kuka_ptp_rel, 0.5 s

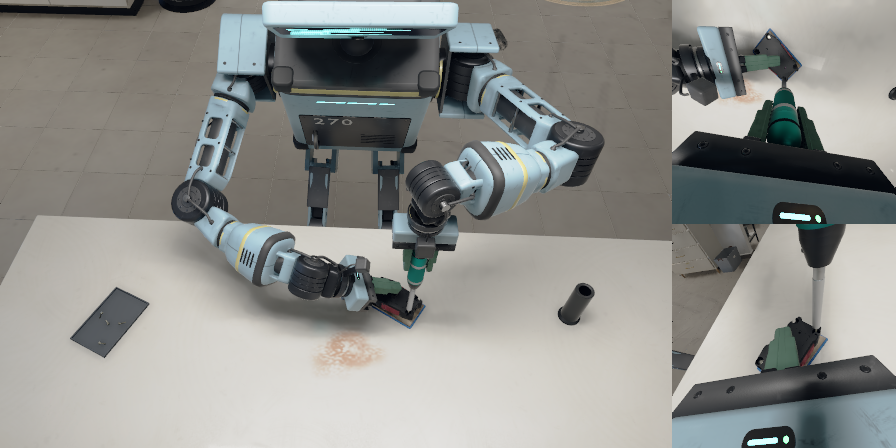R joints 89 19 -73 84 -68 52 -63, 481 101 69, -23 85 -46, 97 26 0, 0. L joints 128 32 -84 97 97 -99 66, 520 135 216, 1 0 -100, 0 100 0, 32. Torso joints 360. Base. Camera 1127 16 1073, -63 -4 -78, -6 100 0

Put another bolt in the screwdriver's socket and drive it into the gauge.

R: GRIP(0.5)
L: PTP_REL {A1 -0.81, A2 0.12, A3 -0.30, A4 0.30, A5 -0.75, A6 0.64, A7 0.03}
L: GRIP(0.2)
